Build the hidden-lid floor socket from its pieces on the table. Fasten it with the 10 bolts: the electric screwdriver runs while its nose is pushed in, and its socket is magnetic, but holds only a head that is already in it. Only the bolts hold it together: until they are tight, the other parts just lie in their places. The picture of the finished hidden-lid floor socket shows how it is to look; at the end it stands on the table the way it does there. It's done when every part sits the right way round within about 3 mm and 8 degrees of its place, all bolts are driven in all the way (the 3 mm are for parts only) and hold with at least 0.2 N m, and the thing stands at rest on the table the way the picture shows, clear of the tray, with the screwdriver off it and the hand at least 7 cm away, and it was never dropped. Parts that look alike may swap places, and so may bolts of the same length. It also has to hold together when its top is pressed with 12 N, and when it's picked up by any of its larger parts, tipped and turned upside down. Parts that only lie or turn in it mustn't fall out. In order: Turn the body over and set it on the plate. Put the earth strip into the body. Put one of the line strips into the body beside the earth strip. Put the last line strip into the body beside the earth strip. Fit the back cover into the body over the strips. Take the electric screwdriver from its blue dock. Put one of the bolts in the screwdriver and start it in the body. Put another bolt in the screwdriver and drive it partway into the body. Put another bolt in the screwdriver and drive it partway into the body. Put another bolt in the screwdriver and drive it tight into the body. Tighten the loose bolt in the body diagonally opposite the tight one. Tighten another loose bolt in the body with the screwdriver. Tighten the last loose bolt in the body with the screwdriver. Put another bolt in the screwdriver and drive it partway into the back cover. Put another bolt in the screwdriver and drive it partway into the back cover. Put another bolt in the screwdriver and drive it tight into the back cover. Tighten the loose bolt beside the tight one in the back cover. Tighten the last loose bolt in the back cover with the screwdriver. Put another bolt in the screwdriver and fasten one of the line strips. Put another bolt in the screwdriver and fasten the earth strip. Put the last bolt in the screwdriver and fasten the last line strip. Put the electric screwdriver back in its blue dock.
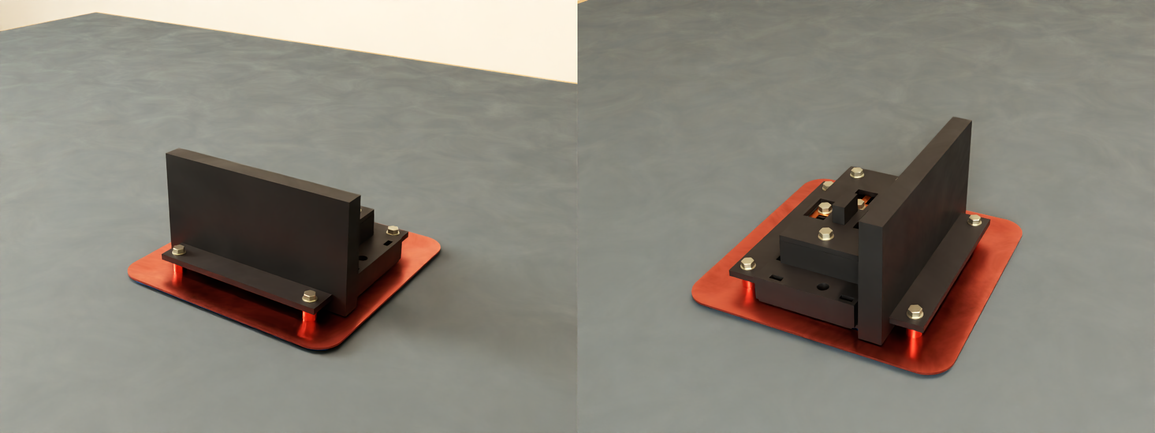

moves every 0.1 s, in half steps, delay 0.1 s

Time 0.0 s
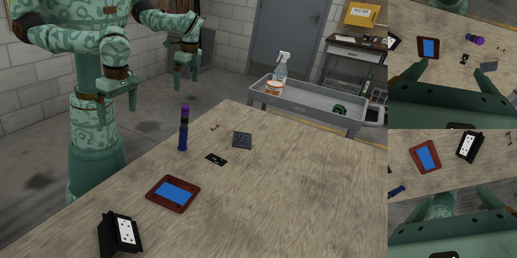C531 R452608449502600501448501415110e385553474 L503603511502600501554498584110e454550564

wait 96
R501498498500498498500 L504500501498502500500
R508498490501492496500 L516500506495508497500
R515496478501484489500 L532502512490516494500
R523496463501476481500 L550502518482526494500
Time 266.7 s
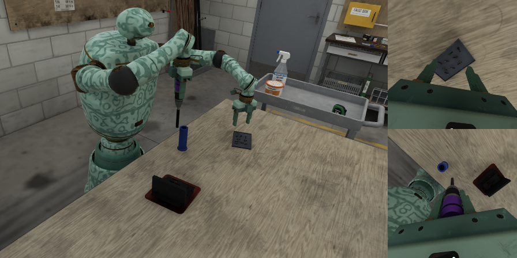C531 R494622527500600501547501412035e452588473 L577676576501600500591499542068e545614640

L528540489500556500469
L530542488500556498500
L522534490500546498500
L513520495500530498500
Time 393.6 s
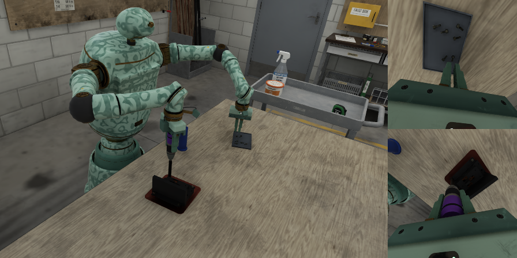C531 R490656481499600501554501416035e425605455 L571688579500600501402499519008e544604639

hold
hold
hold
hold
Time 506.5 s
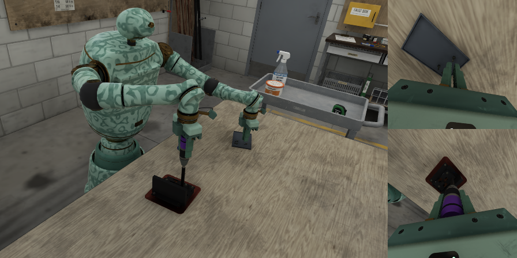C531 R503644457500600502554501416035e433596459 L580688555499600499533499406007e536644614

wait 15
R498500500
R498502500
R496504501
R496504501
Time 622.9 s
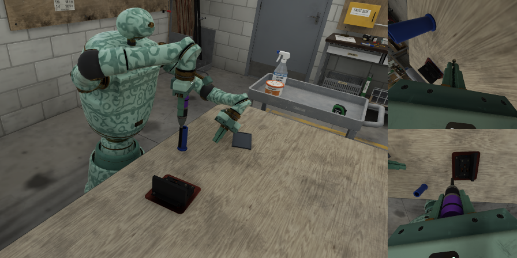C531 R499619487501600501471501404035e431574467 L540679532450573453583556499003e532654620

R497478530500530498500 L457482468519456557500
R499480529502528500500 L457480468522458560500
R501482527500524500500 L457480468524460562500e485518491
R500486523500522500500 L459480467527464563500
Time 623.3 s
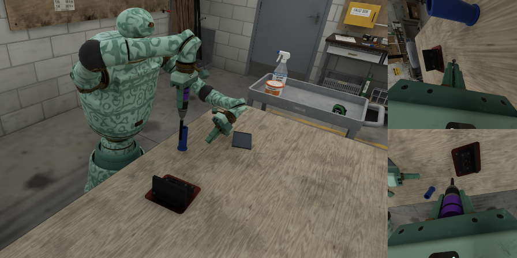C531 R499615493501600501453501412035e431568471 L531676526441559445553580529003e530656619

R499490519500520500500 L457480468527468563500
R500494515500518500500 L459480467529472563500
R499500513500514500500 L459478467529476565500
R499504511500510500500 L459478467530478567500
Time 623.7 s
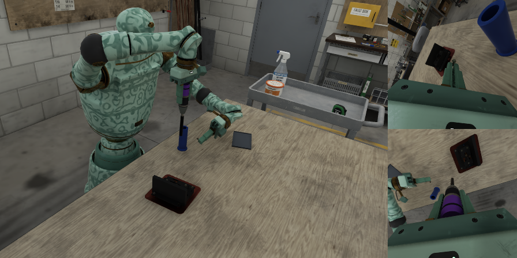C531 R500613497501600501439501421035e432565474 L521672520432540438501584554003e527659617

R498506507500506500500 L459480467532482566500
R497508505500504500500 L459480469532486566500
R499510502 L459480469532490568500
R499510502 L461480469532494566500
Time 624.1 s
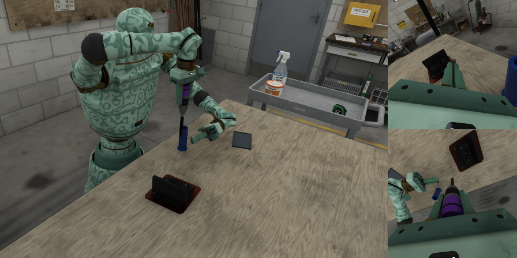C531 R500615499501600501434501425035e432565474 L510667512426517434451553569003e524662614

R499508502 L461482469528496561500
R499506502 L460486467523498550500e466522474
R499504502 L463488470517500535500
R499502502 L468492473512500522500e473514476
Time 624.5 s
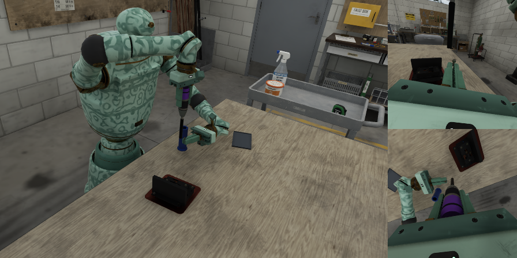C531 R500618499501600501433501425035e432566473 L501662504425497434434510574003e518665608

R498500500 L479496483
L488498493
R499498502 L493498498
L495498497
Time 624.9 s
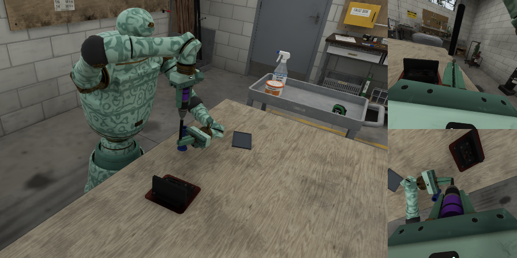C531 R500619499501600501433501425035e432566473 L497661500426493433433500574003e514667605

hold
R498498500 L498498499
hold
hold
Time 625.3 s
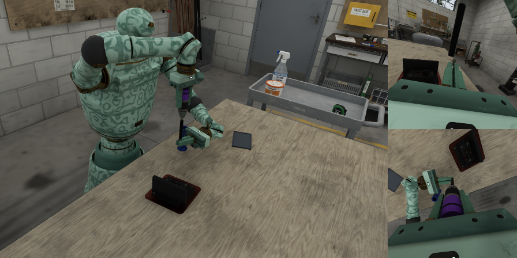C531 R500619500501600501433501425035e432566473 L496661500426493433433500574003e514667604

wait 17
R499496502
R495498505
R494498508
R492500510
R494502510
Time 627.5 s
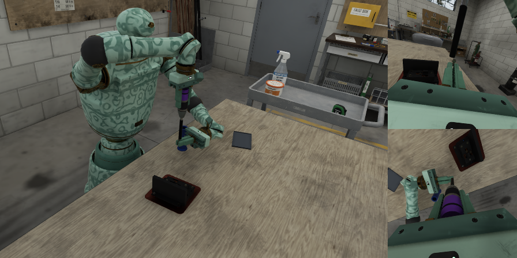C531 R499619500501600501433501425035e432566473 L496661500426493433433500574003e514667604

R497502505 L498498500
R498504500
R498504500
L500498502501500498500
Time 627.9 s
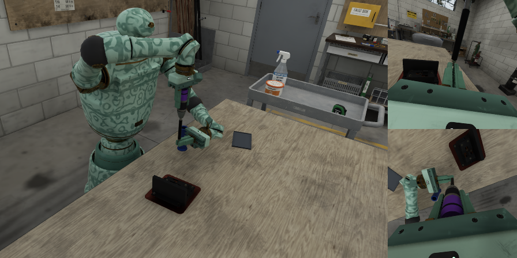C531 R499620501501600501433501425035e432566473 L496661500426493433433500574003e514667604

R499500502 L501496504505500495500
L501496504512500489500
R499498502 L501498504516500481500
L501498506519500479500
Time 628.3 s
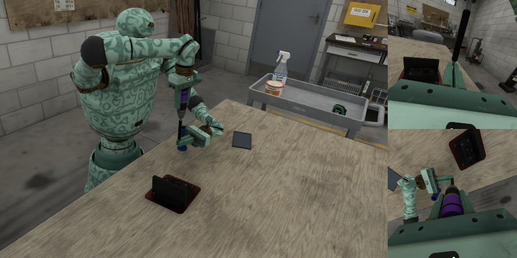C531 R499621502501600501433501425035e432567473 L496661500426500433433500574003e517665605

R499498502500500498500 L503498505521500476500
L503498505516500481500
hold
hold
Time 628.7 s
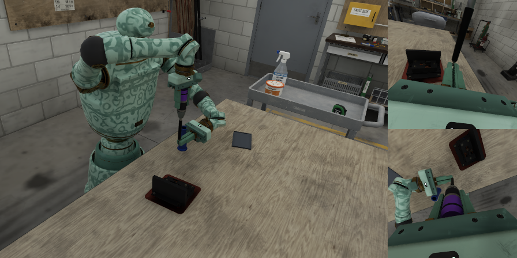C531 R499621502501600501433501425035e432566473 L497661501428522434433500574003e524659607

hold
hold
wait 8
R500500500500490500500
R500500500500476500500
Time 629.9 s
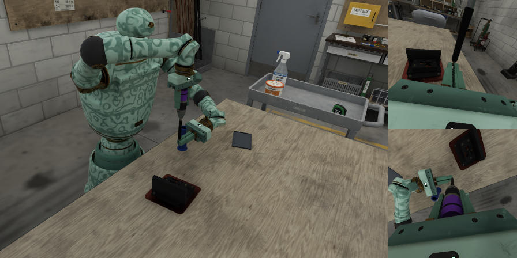C531 R499621502501600501433502425035e432566472 L497661501428522434433500574003e524658607

R500500500500458498500
R498500500500444498500
R498498500500434498500 L498496500
R499500502500426500500
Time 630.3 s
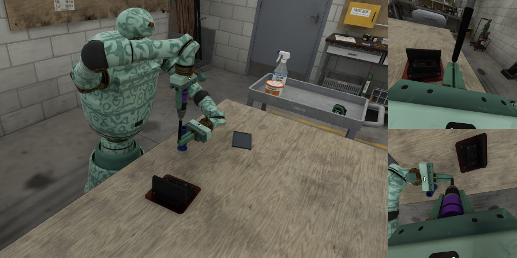C531 R498621502501600502452502412035e433570471 L497661501428522434433500574002e524658607

R500500502500424500500
R500500502500422500500
R498500500500426500500
R498500500502434500500
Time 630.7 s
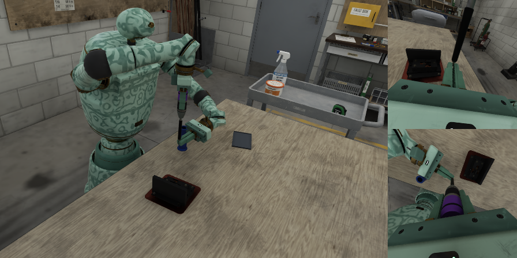C531 R497621501500600502513502401035e435575468 L497661501428522435433500574003e524658607

R498502500502460500500
R499502502500484500500
R499502502
hold
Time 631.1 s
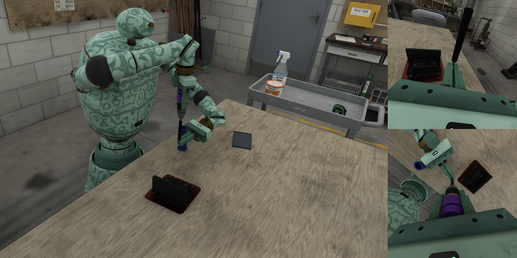C531 R497621500500600502544502410035e436579467 L497661501428522435433500574003e524658607

hold
hold
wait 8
R499500502500506500500
R499500502500518500500
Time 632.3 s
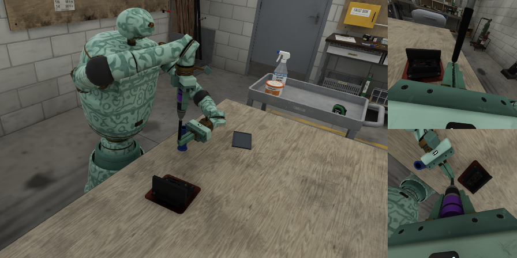C531 R497621500499600502545502411035e436579467 L497661501428522435433500574003e524658607

R499498502500532500500
R499498502500548500500
R499498502500560500500
R499498502500570498500
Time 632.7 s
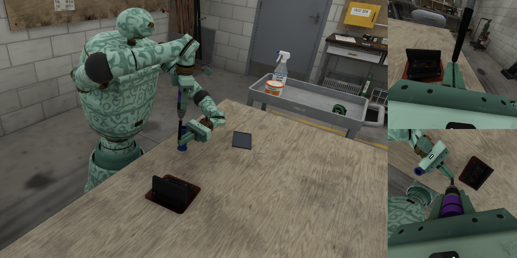C531 R497621501500600502524502403035e435576468 L497661501428522435433500574002e524658607

R498498500500576498500
R498500500500578500500
R498500500500576500500
R499500502498570500500
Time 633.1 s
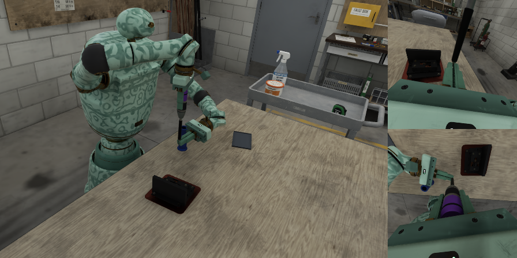C531 R498621501501600502469502405035e433570470 L497661501428522435433500574002e524658607

R499500502498556500500
R498500500500530500500
R498502500500510498500
hold
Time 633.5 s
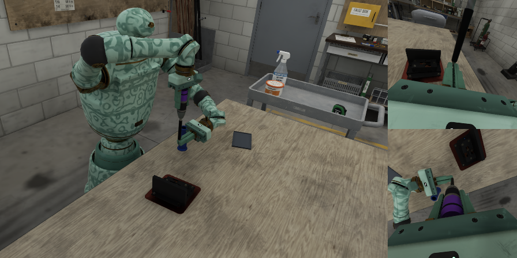C531 R499621502501600501435501424035e432566473 L497661501428522435433500574002e524658607

R500500500
hold
hold
hold
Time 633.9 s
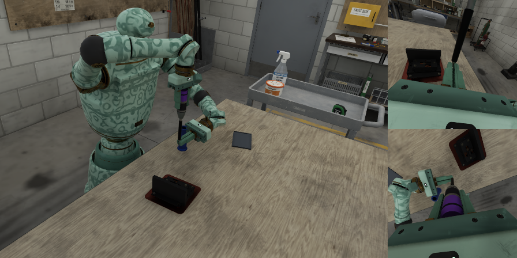C531 R499621502501600501433502426035e432566473 L497661501428522435433500574003e524658607

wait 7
R498500500500492500500
R498498500500480500500
R499498502500462500500
R499498502500448500500
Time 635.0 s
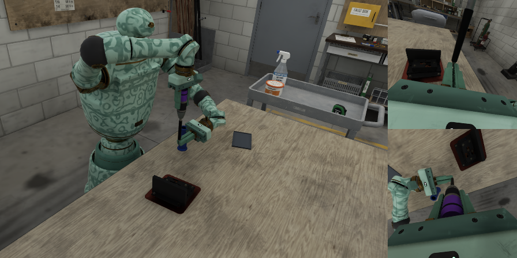C531 R499621502501600501438502422035e432567472 L497661501428522435433500574003e524658607

R498498500500436500500
R498498500500426500500
R498500500500422500500
R500498502500422500500
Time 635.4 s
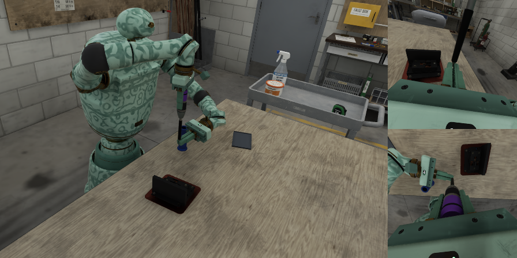C531 R498621501501600501480502402035e433571470 L497661501428522434433500574003e524658607

R500496502500426500500
R499496502502432500500
R498496500502450500500
hold
